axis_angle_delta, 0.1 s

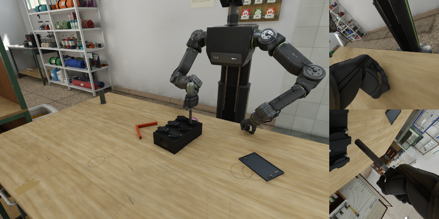R 641 2 217, 96 -26 -12, 23 96 -18, 0, tips 30 53 86, 17 30 59, 5 26 62, -7 23 59, -18 23 58. L 363 245 2, -6 4 -100, 52 85 0, 0, tips 15 -33 90, 16 -46 91, 6 -37 54, -8 -36 48, -18 -35 43. Base. Camera 1338 426 577, -72 -55 -42, -59 81 -5

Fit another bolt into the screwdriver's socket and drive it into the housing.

right position: 0.0 0.0 0.1; rotation: 0.40 0.92 0.00 0.3; thumb: -0.1 0.2 -0.1; index: 0.0 0.7 -1.3; middle: -0.1 1.3 -1.6; ring: -0.2 1.5 -1.4; little: -0.1 1.2 -2.2
left position: 0.7 -0.4 1.3; rotation: -0.46 0.87 0.17 0.1; gripper: 0.1; thumb: 0.0 -0.2 -0.1; index: 0.0 0.2 -0.1; middle: 0.0 0.0 0.0; ring: 0.0 0.1 0.1; little: 0.1 0.1 0.1
base: 0.0 0.0 0.0
